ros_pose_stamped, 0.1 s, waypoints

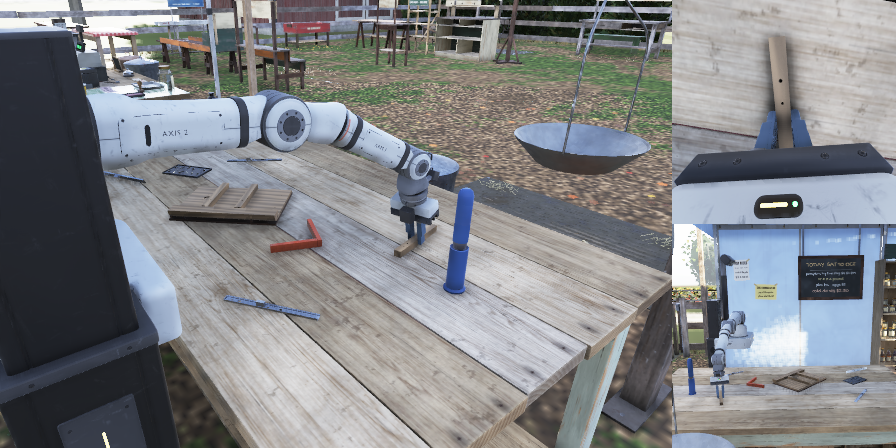R 68 -795 17, 6 -23 -97, -96 -27 0, 18. Base. Camera -679 9 578, 73 -53 -44, -59 -81 0
pose: {position: {x: 0.0681, y: -0.7946, z: 0.0167}, orientation: {x: 0.791, y: -0.600, z: 0.095, w: 0.073}}
gripper: {position: 0.0178}
base: {forward: 0.0000, left: 0.0000, turn_left: 0.000}

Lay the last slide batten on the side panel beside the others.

pose: {position: {x: 0.0681, y: -0.7947, z: 0.0226}, orientation: {x: 0.794, y: -0.596, z: 0.091, w: 0.071}}
gripper: {position: 0.0000}
base: {forward: -0.0005, left: 0.0000, turn_left: 0.000}
